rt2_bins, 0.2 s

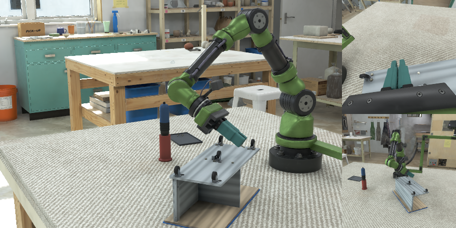R 337 147 174, -44 71 -55, 83 56 5, 6. Camera 1087 1149 540, -46 -85 -23, -88 48 -2

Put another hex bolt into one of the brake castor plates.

0 136 138 143 97 89 145 255
